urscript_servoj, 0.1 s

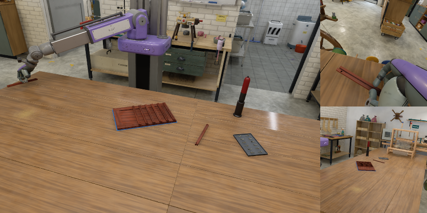R joints 46 76 204 -23 -48 79, 570 -577 27, 37 4 -93, -27 -95 -14, 0, tips 18 37 104, 19 58 104, 7 33 75, -8 30 68, -17 30 62. Torso joints 655. Base. Camera 1568 569 663, -83 -20 -52, -26 96 5
servoj([0.7980, 1.3185, 0.204, -0.3946, -0.8319, 1.3803])
rq_move(255)
set_thumb([0.018, 0.037, 0.104])
set_index([0.019, 0.058, 0.104])
set_middle([0.007, 0.033, 0.075])
set_ring([-0.008, 0.030, 0.068])
set_little([-0.017, 0.030, 0.062])
set_torso([0.655])
set_base([0.000, 0.000, 0.0000])

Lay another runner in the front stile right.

servoj([0.7710, 1.3218, 0.201, -0.4008, -0.8407, 1.3949])
set_thumb([0.018, 0.041, 0.101])
set_index([0.019, 0.056, 0.103])
set_middle([0.007, 0.033, 0.076])
set_ring([-0.008, 0.030, 0.067])
set_little([-0.017, 0.031, 0.062])
